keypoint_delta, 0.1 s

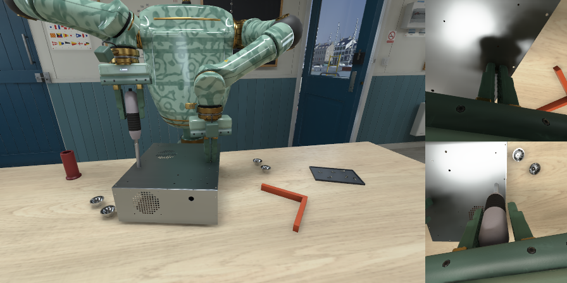R -208 111 506, 2 100 -8, -99 1 -16, 36. L -9 247 525, 0 100 0, 99 0 15, 6. Base. Camera 364, 0 35 94, 100 1 0

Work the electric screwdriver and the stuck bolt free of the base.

R500500499500500501500500500 L502508500496501501505501502 B500500500
